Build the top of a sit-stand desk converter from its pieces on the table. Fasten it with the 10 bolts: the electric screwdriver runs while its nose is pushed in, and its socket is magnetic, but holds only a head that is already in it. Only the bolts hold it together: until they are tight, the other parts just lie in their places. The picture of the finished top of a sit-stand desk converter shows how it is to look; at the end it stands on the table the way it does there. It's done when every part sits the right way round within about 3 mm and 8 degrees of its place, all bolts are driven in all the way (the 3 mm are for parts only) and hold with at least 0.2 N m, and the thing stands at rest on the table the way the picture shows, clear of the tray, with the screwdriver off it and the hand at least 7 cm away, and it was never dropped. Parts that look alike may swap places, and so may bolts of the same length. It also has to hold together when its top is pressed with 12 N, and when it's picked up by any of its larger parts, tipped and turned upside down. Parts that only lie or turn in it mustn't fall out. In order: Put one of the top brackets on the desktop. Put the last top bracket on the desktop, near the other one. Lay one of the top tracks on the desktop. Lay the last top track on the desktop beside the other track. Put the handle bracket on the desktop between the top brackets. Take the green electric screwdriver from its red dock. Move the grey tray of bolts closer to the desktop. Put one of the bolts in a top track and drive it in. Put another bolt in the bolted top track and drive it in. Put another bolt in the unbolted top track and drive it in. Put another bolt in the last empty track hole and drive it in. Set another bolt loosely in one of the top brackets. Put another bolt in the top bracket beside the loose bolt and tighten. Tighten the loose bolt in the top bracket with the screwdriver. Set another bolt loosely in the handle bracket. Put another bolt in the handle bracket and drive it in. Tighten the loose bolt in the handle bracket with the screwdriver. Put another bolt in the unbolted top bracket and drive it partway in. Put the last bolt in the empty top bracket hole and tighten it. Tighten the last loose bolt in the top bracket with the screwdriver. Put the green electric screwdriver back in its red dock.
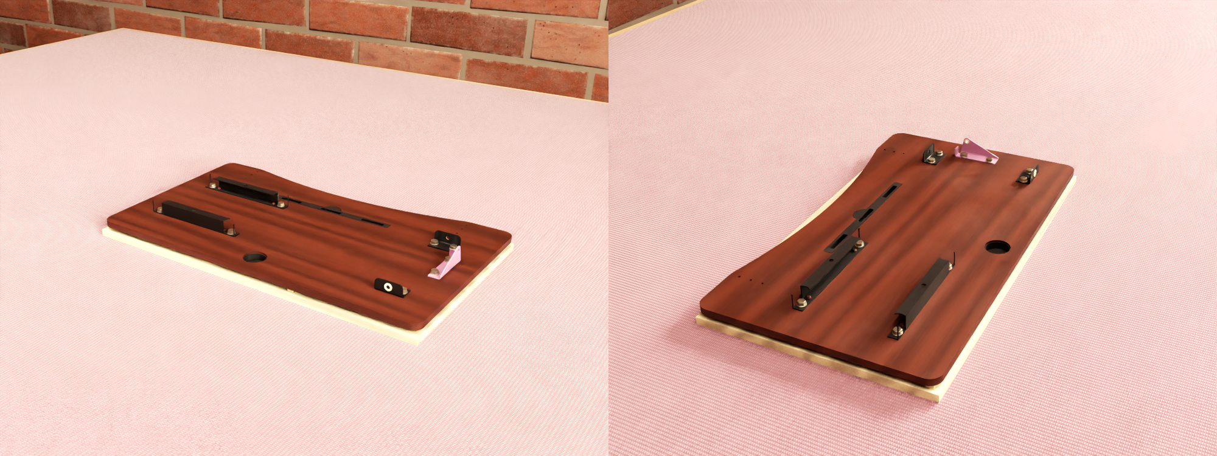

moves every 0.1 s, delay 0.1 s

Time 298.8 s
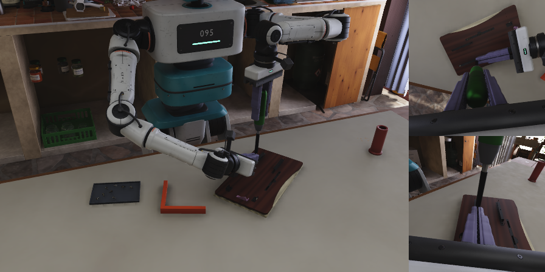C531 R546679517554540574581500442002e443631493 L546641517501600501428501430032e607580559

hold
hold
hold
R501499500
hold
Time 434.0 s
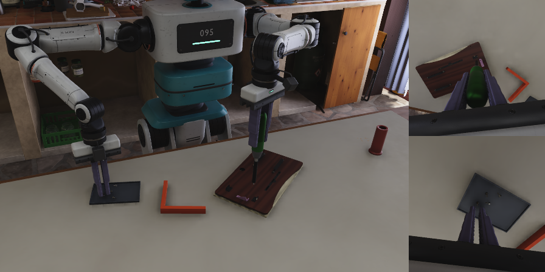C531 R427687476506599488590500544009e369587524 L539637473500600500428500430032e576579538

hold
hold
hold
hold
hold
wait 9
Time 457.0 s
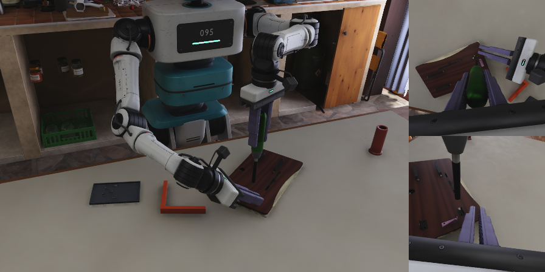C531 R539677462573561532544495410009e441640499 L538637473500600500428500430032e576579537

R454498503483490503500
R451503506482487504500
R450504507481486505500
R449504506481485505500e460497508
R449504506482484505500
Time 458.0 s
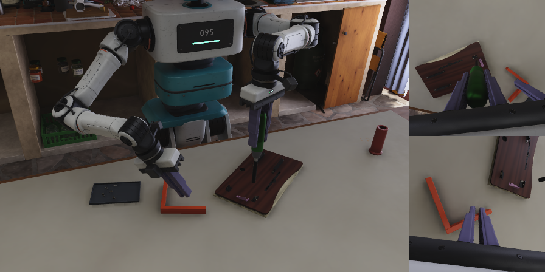C531 R484679468545589511585462464009e395631509 L538637473500600500428500430032e576579537

R448503507486482509500
R448502507487481510500
R448502506488481510500e469468517
R448502506489481511500
R448502506489481511500
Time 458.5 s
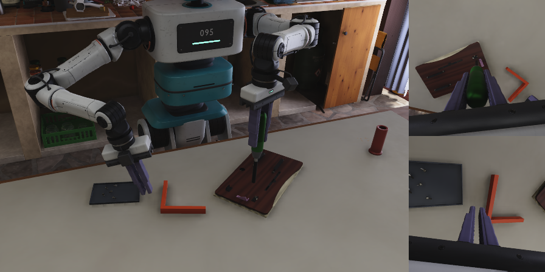C531 R458681472528596500596472502009e379618517 L538637473500600500428500430032e576579537

R449502505490481511500
R454504504492483511500
R462506503494486509500
R472508502496490507500
R482510502497494505500
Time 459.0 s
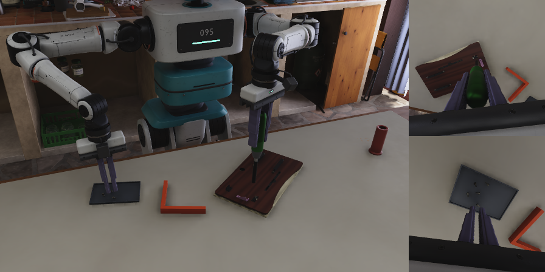C531 R430683475508599489592497540009e369586524 L538637473500600500428500430032e576579537

R492509502498497502500
R498506501
R499503501
hold
R500500500
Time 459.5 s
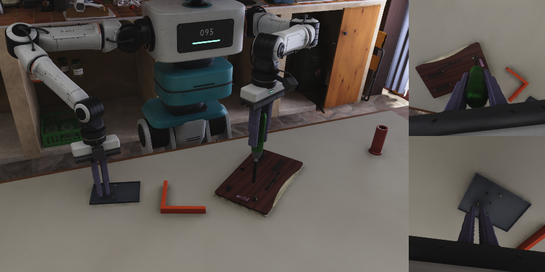C531 R427687476506599487590500543009e369585524 L538637473500600500428500430032e576579537

hold
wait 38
R500501500
R500502501500499500500
R500503501500498500500
R500504501500498500500
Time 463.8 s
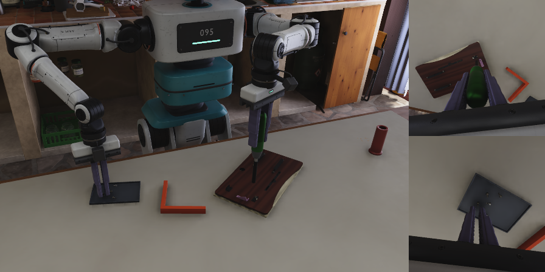C531 R427687476506599487590500544009e369586524 L538637473500600500428500430032e576579537

R500505501
R500505500500499500500
R500504500
R500503500
R500502500
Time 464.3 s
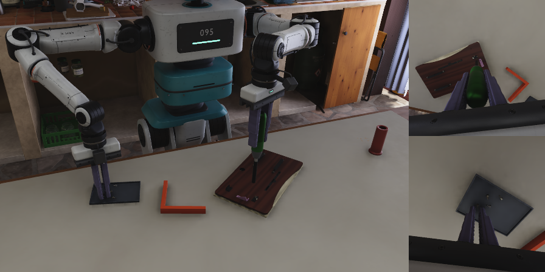C531 R427690476506599487589500546009e369588524 L538637473500600500428500430032e576579537

R500502500
hold
hold
R500501501500500500497
hold
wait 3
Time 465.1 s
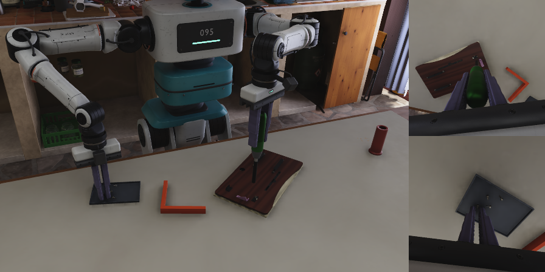C531 R427690476506599487589500546009e369589524 L538637473500600500428500430032e576579537

R499501500500500500497
hold
hold
R499501500500500500508
hold
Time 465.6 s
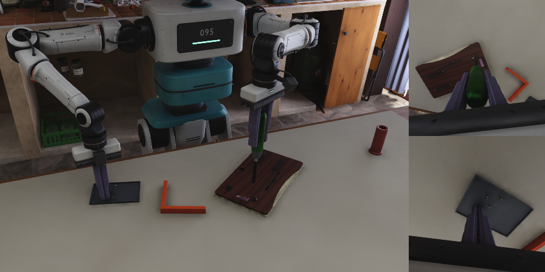C531 R427690476506599487589500546002e369588524 L538637473500600500428500430032e576579537

hold
hold
hold
hold
hold
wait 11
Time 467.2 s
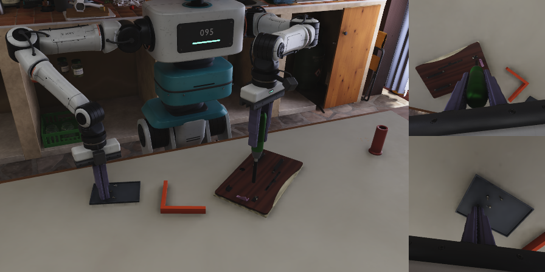C531 R427690476506599487589500546002e369588524 L538637473500600500428500430032e576579537

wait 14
R500500500500500500492
R500499500
R500496500
R500490500
R504485500501502499500
R512482500502505496500
R521484499503510493500
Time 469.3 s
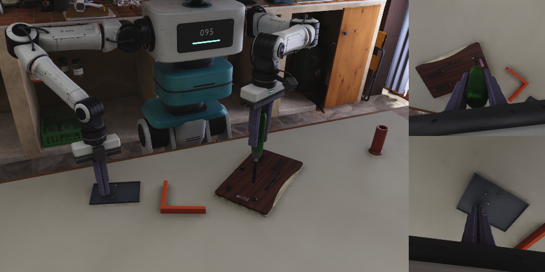C531 R429684476509599488590497543002e369585524 L538637473500600500428500430032e576579537

R532489498505516489500
R543494497508521485500
R551498498510524483500
R555500497512526482500
R556501497514526482500
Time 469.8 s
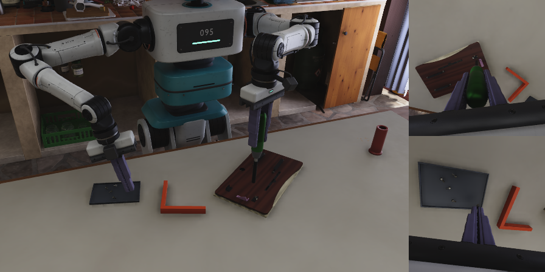C531 R454681474533594496595467501002e372606522 L538637473500600500428500430032e576579537

R556501497516525483500
R555501498517524483500
R555500498518524484500
R555499498520523485500
R555499497522522485500
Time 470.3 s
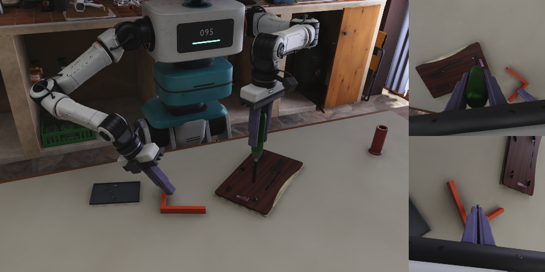C531 R482682473558581503572451451002e382626518 L538637473500600500428500430032e576579537

R555499497524520485500
R554498498525519486500
R554498497525518487500
R553498497526516487500
R551498498526514488500
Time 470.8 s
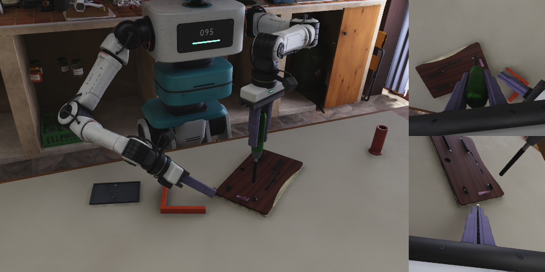C531 R515681470582556512531474409002e406645514 L538637473500600500428500430032e576579537

R547498498523511490500
R540498499517508493500
R532497500511506495500
R522498502506503498500
R515498502502501499500
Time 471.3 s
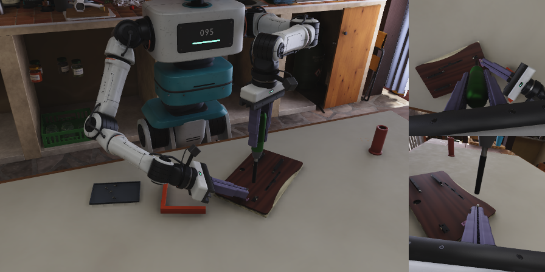C531 R535680470590541515517499401002e420651514 L538637473500600500428500430032e576579537

R509499501
R504499501
R502499501
hold
R500500500
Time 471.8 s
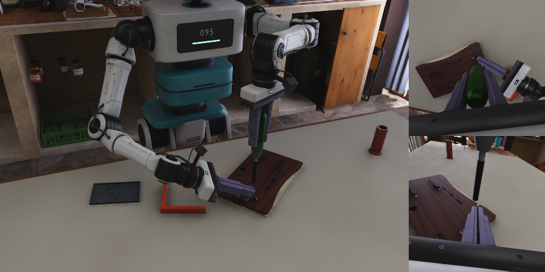C531 R538679470590540515516500401002e424651513 L538637473500600500428500430032e576579537

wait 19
L500500499
L500501498
L500502498
L501503497
L501503497
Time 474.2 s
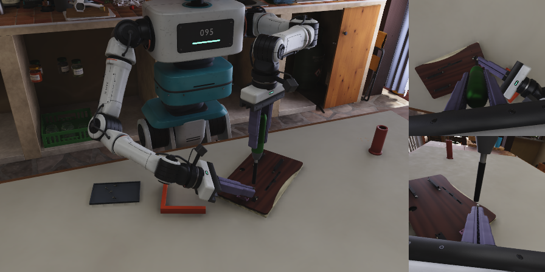C531 R538679470590540515516500401002e424651513 L538638472500600500428500430032e575580537

L501503498
L500503499
L500503499
L500502500
L500501500
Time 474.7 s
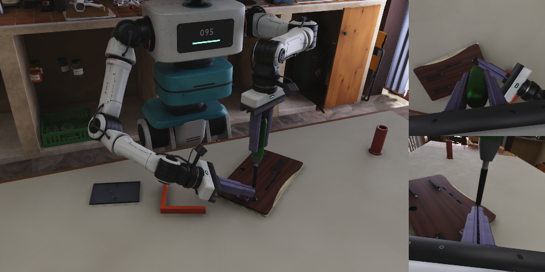C531 R538679470590540515516500401002e424651513 L539641471500600500428500430032e575581537

hold
L500500500
hold
hold
hold
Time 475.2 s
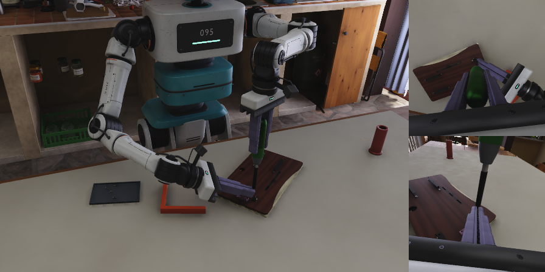C531 R538679470590540515516500401002e424651513 L539641471500600500428500430032e575581537

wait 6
L500499500
hold
L500499500500504500500
L500499500500509500500
L500499501500517499500
L500498501500525500500
L501498500500531500500
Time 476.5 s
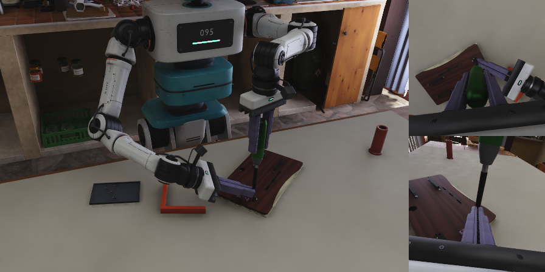C531 R538679470590540515516500401002e424651513 L539642471500600500419500441032e575581537

L501499500500534500500
L500500500500525500500
L500499500
L500499500500491499500
L500499500500475499500
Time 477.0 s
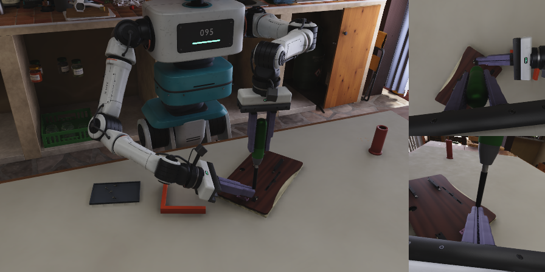C531 R538679470590540515516500401001e424651513 L539642471500600500401500483032e575582537

L500499500500464500500
R500499500 L500499500500458500500
L500499500500457499500
L500499500500457499500
L500499500500459500500
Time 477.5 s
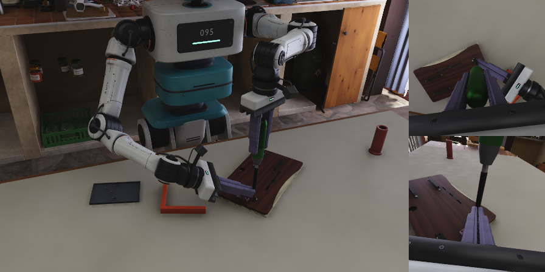C531 R538679470590540515516500401001e424651513 L539642471500600500439500421032e574581537

L500499500500463500500
L500499500500475499500
hold
L500500501500510500500
L500500501500526500500
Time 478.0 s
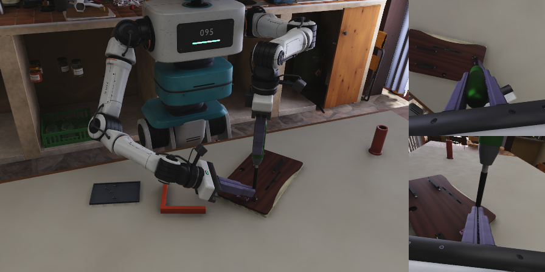C531 R538679470590540515516500401001e424651513 L539642471500600500478500402032e574581537

L500499501500532500500
L500499501500532500500
L500499500500525500500
L500499500500517500500
L500499500500509500500
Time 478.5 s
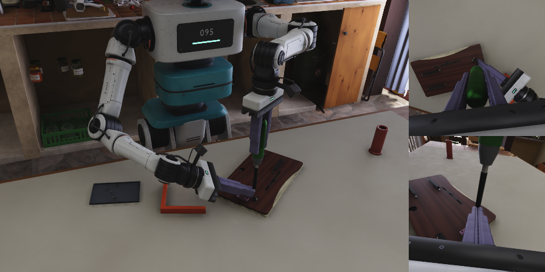C531 R538679470590540515516500401000e424651513 L539642471500600500432500427032e575581537

L500499500500503500500
hold
hold
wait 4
L499498500
hold
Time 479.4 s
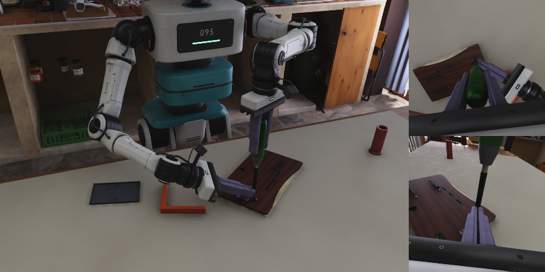C531 R538679470590540515516500401002e424651513 L539642471500600500428500430032e575581537

L498498500
L498499500
L498499500
L498499500
hold
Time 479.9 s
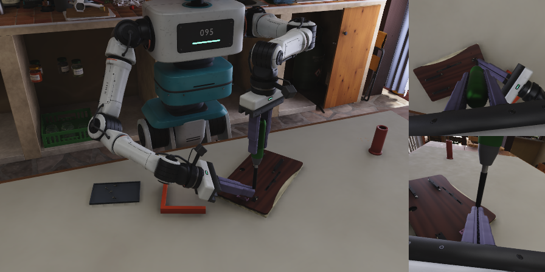C531 R538679470590540515516500401002e424651513 L538642471501600500428501430032e574581536

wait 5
R500501500500500500514
R500501500500500500508
hold
R501500501
hold
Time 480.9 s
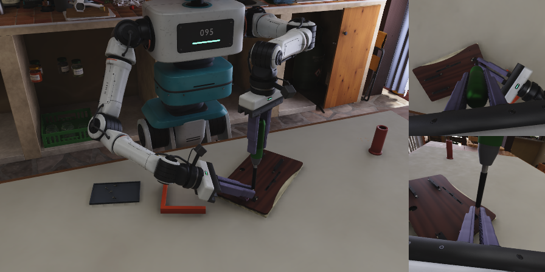C531 R538679470590540515516500401016e424651513 L538641471500600500428500430032e574581536

hold
hold
hold
hold
hold
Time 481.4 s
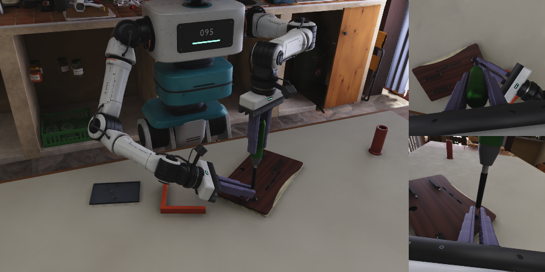C531 R538679470590540515516500401009e424651513 L538642471500600500428500430032e574581536

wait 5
R498501499
R495501499
R492501499
R490502500500500501500
R491502504499500503500
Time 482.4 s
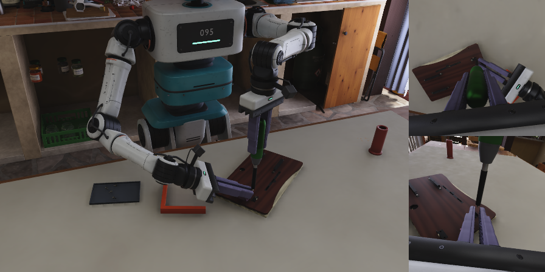C531 R536680470590540515516500401009e422651513 L538642471500600500428500430032e574581536

R493501508499500506500
R497500513499500508500 L500500501
R500500516498500509500 L500502501
R502502516498500509500 L501504500
R502505513499500507500 L502506500
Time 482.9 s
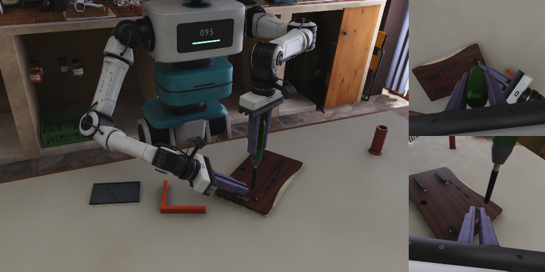C531 R534680476584552513516499401009e417649512 L538642471500600500428500430032e574582536

R502507509500500505500 L502508500
R501507505 L502509501
R500506503500499501500 L501508501
R500506502e502505503 L501506501
R500505500 L500504500
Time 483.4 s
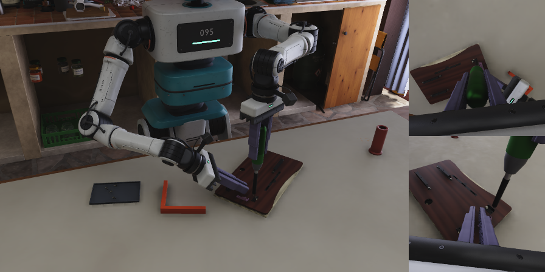C531 R534684480580558513516500401009e418649512 L539647471500600500428500430032e576584537

R500504500 L500502500
R500502500 L499501500
R500502500 L500501500
L500500500
hold
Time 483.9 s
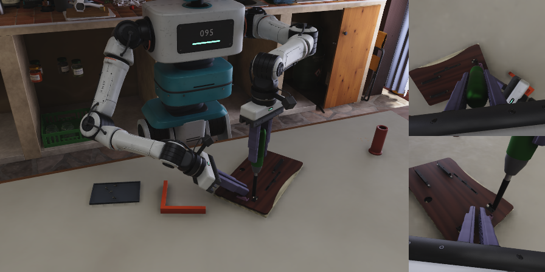C531 R534685480581558513516500401009e418650513 L539649471500600500428500430032e576585537

hold
hold
hold
hold
hold
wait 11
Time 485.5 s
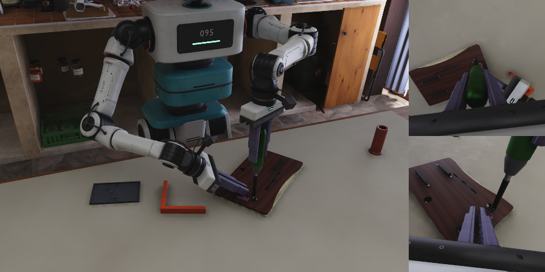C531 R534685480581558513516500401009e418650513 L539649471500600500428500430032e576585537

hold
hold
hold
hold
hold
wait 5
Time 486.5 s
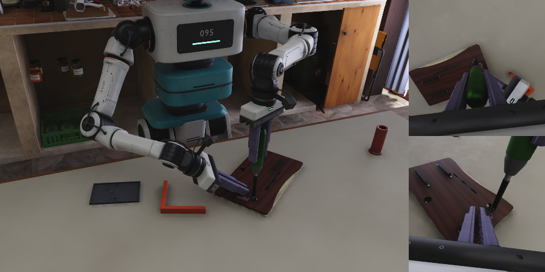C531 R534685480581558513516500401009e418650513 L539649471500600500428500430032e576585537

hold
hold
L500500500
L500501500
L500501500
L500501500
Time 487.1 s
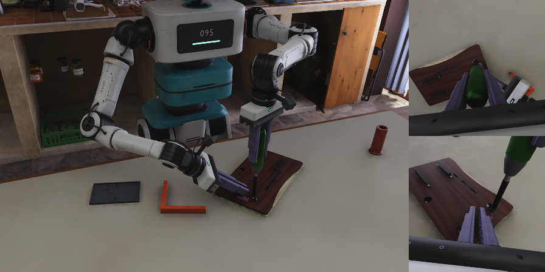C531 R534685480581558513516500401009e418650513 L539649471500600500428500430032e576585537

L500502500
L500502500
L500501500
L500501500
hold
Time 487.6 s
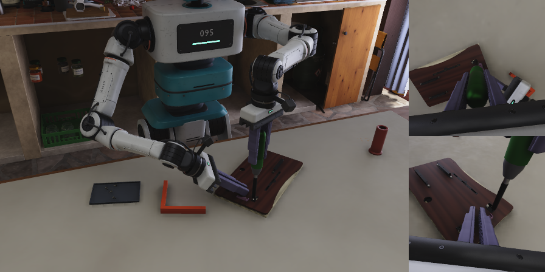C531 R534685480581558513516500401009e418650513 L539651471500600500428500430032e576586537

L501500500
L500501500
L500501500
L500501500
hold
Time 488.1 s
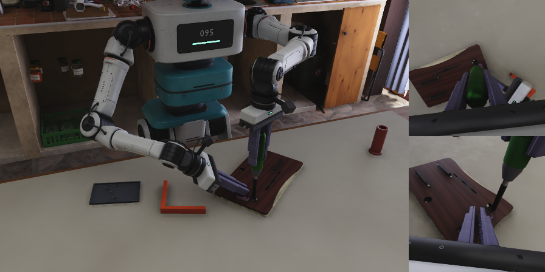C531 R534685480581558513516500401009e418650513 L539652471500600500428500430032e576587537

L500500500
L500500500
hold
hold
hold
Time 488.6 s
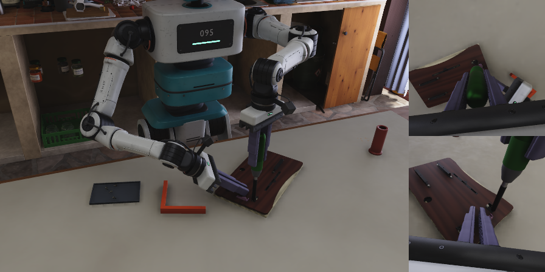C531 R534685480581558513516500401009e418650513 L539652471500600500428500430032e576587537

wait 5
L500500500
L500501500
L500501500
L500502500
L500503500
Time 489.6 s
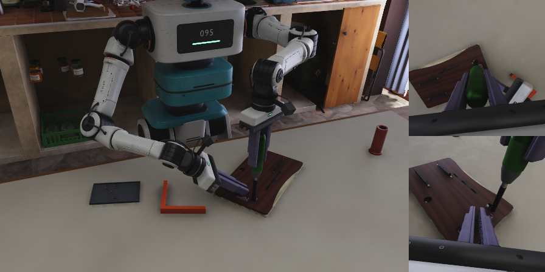C531 R534685480581558513516500401009e418650513 L539653471500600500428500430032e576587537

L500504500
L500505500
L500505500
L500506500
hold
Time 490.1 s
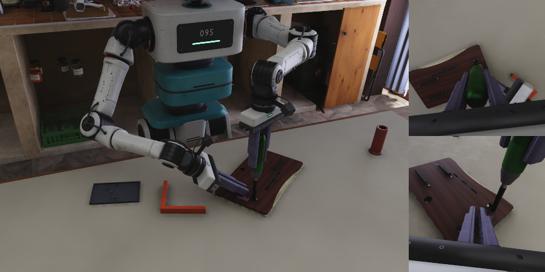C531 R534685480581558513516500401009e418650513 L539653471500600500428500430032e576588537

hold
L500505500
hold
hold
hold
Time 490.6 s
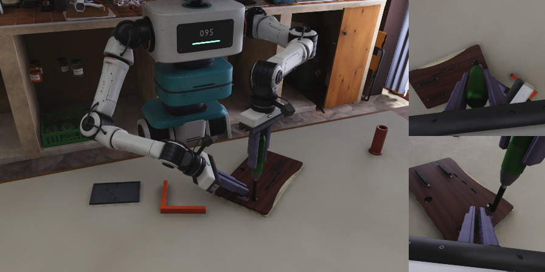C531 R534685480581558513516500401009e418650513 L539654471500600500428500430032e576588537

hold
hold
hold
hold
hold
